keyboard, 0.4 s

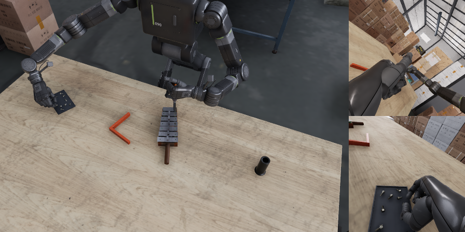R -602 1065 953, 35 94 0, 20 -8 -98, 2, tips 18 34 106, 18 60 108, 6 43 74, -10 40 66, -21 39 60. L -28 849 922, -66 -9 74, 74 9 67, 0, tips 65 -95 79, 21 -37 71, 5 -33 66, -11 -32 65, -30 -50 75. Base. Camera 1083, 1 77 64, 100 -1 0

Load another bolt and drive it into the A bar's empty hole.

R> a2 f7 e1 x1
